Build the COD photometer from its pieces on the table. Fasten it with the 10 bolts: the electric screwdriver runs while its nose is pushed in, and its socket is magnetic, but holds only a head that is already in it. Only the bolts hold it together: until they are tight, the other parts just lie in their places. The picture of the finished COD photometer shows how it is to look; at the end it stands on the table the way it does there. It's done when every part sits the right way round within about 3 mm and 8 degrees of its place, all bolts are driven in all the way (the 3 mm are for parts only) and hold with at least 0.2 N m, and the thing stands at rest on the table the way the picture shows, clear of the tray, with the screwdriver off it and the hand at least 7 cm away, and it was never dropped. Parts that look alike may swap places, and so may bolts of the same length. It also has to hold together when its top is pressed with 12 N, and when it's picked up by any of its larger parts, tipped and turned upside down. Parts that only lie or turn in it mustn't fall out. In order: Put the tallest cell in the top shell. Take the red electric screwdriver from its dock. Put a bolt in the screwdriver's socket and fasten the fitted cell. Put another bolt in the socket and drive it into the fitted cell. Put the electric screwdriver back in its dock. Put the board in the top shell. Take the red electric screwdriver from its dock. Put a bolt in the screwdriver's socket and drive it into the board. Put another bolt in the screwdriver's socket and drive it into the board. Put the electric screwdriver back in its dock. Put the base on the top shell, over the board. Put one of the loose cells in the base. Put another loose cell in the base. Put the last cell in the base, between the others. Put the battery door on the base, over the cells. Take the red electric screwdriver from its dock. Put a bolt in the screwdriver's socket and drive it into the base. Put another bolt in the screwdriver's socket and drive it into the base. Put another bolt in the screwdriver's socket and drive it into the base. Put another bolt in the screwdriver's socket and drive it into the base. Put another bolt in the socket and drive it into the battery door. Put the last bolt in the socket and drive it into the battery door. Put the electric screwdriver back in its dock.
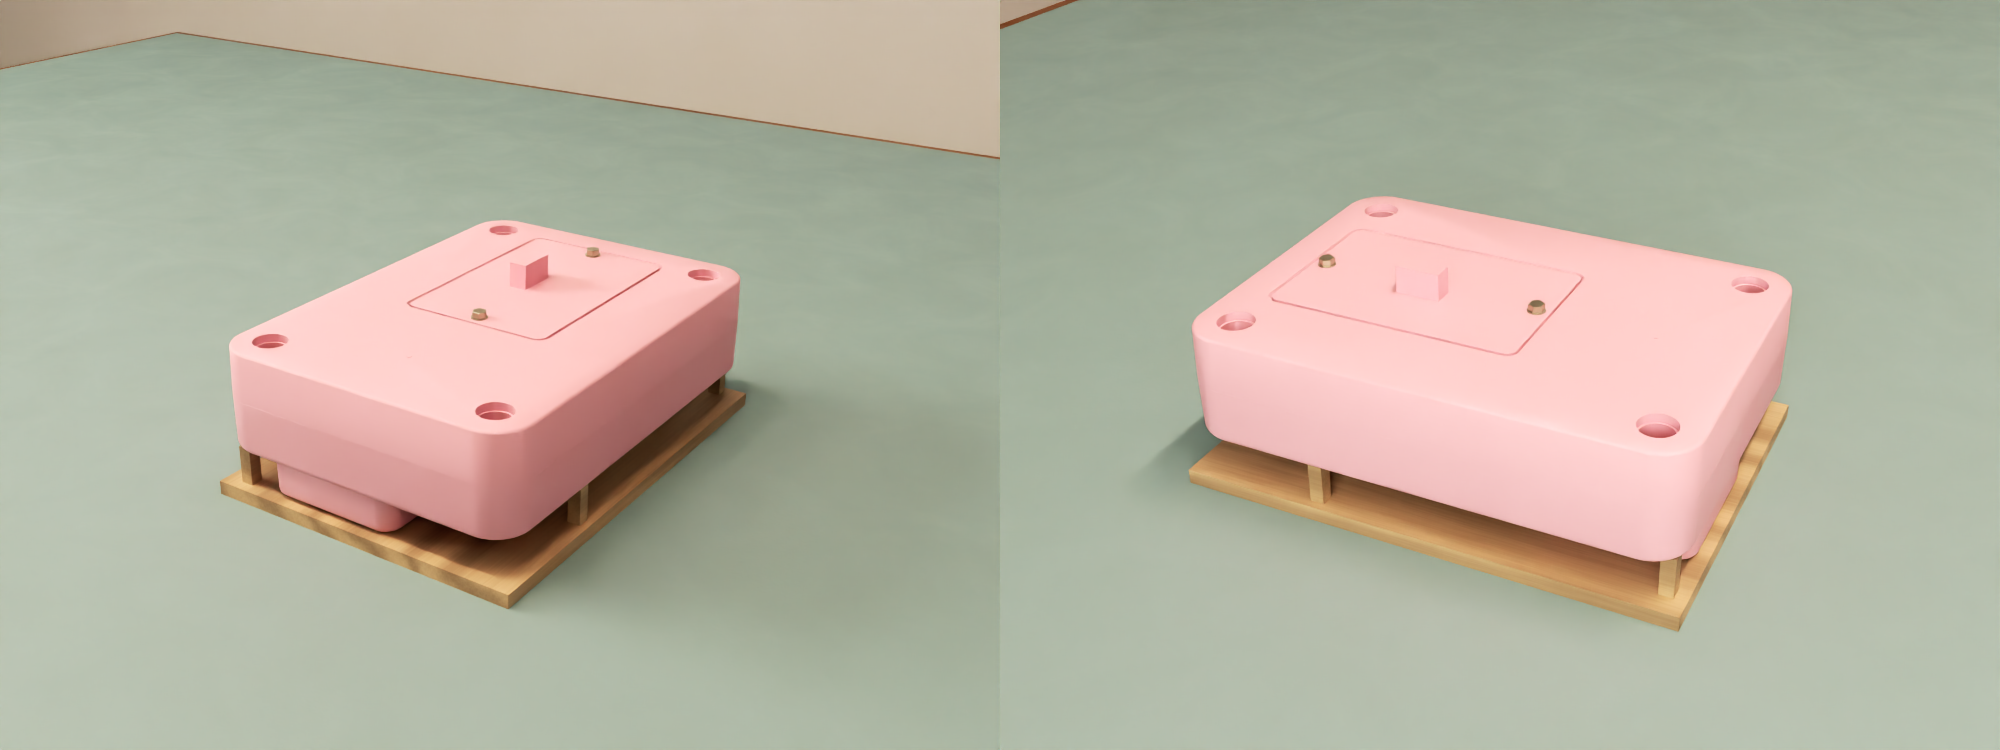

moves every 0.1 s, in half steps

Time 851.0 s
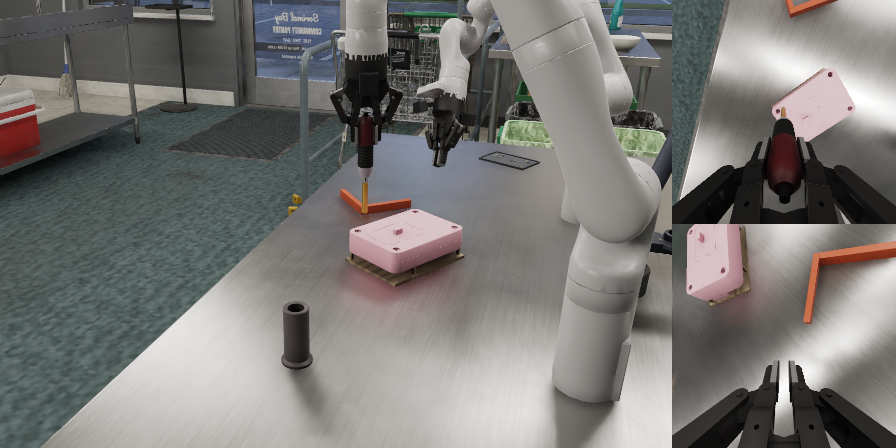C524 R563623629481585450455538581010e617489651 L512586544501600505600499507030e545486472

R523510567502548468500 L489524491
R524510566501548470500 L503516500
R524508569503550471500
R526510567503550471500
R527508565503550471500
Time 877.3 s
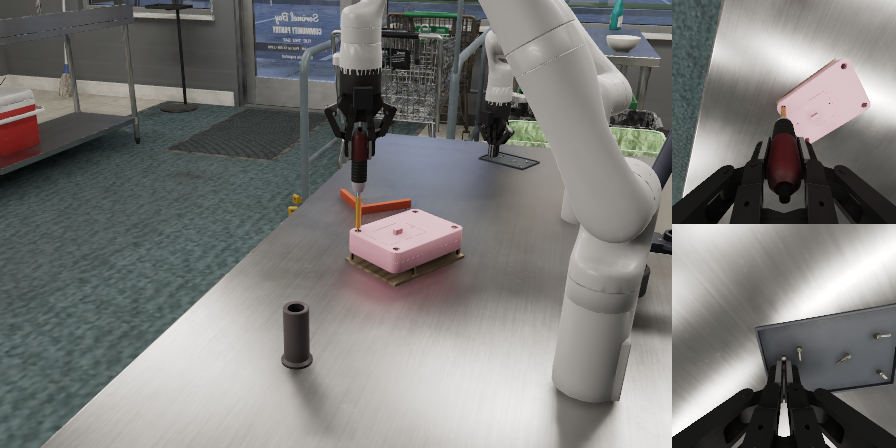C524 R618645720501600500558500419002e598509667 L511592543500600501600500507030e542488474

L500506500
hold
L500502500
hold
hold
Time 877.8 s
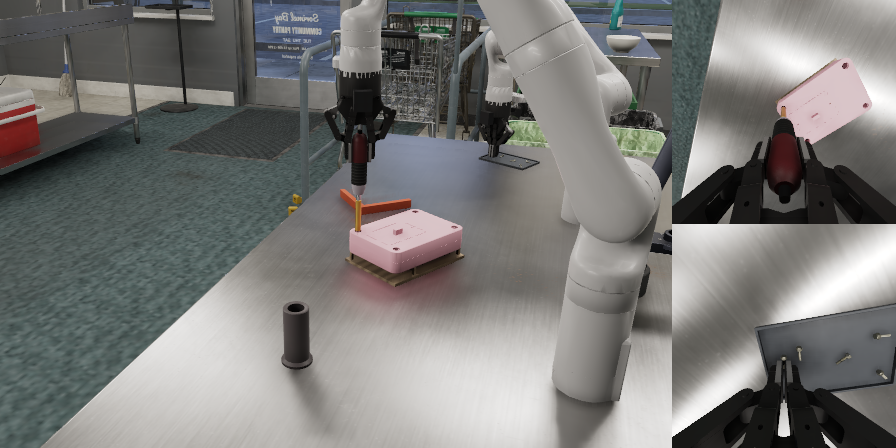C524 R618645720501600500558500419002e598509667 L511593543500600501600500507030e542489475

hold
hold
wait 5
L502500501
L502502501
L500504500
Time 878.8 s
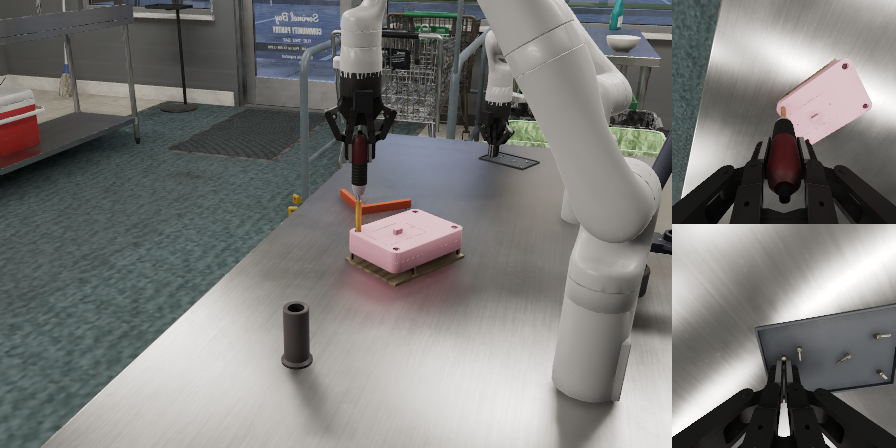C524 R618645720501600500558500419002e598509667 L511594543500600501600500507030e542489475

L498504499
L497504500
L500506500
hold
L500508500
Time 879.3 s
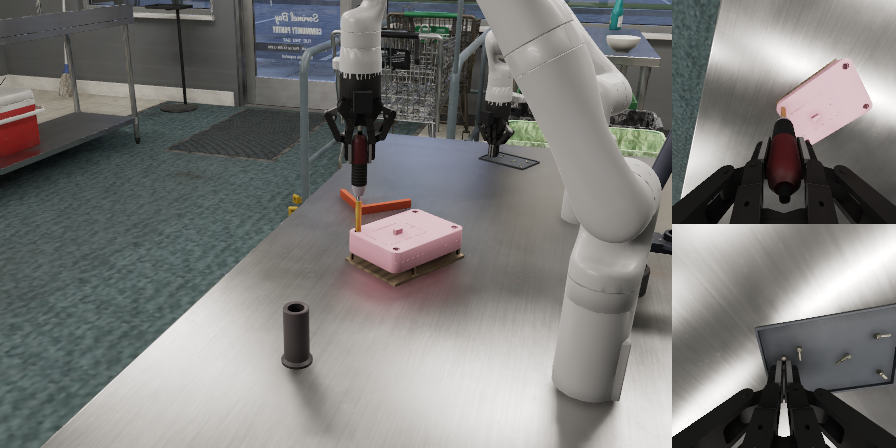C524 R618645720501600500558500419002e598509667 L511594543500600501600499507030e541489475

L500508500
hold
L500508500500500500500
hold
hold
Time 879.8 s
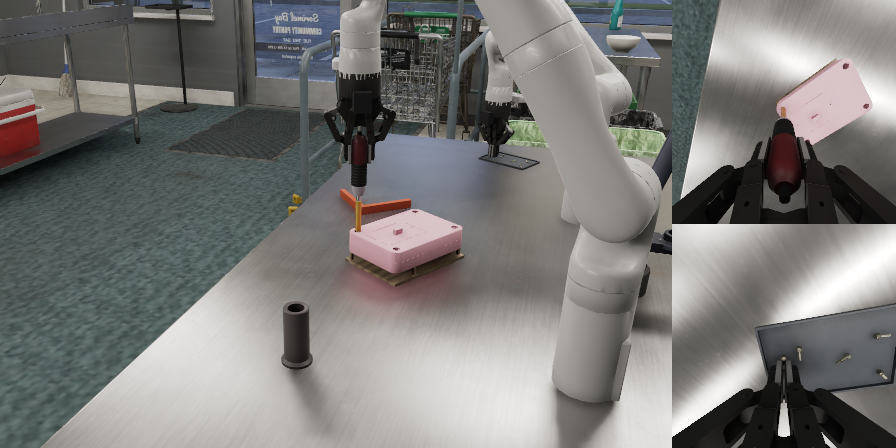C524 R618645720501600500558500419002e598509667 L511594543501600501600499507030e541489475

hold
hold
hold
hold
hold
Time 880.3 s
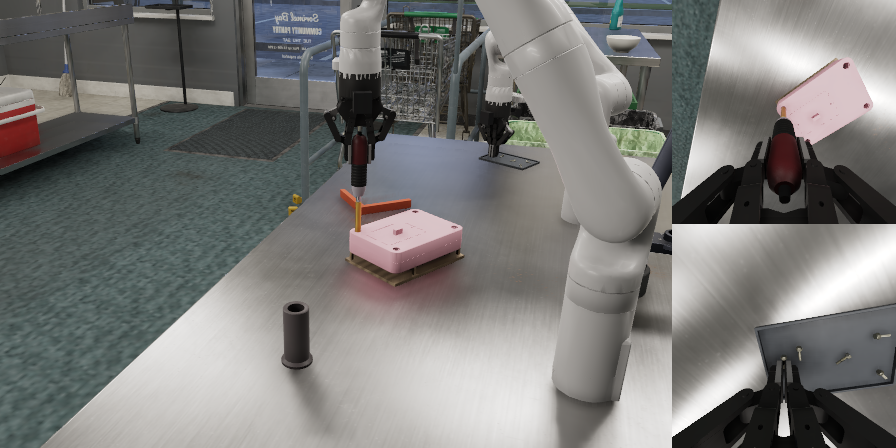C524 R618645720501600500558500419002e598509667 L511594543501600501600499507030e541489475

L500504500
L500490500
L500484500
L500486500
L500488500
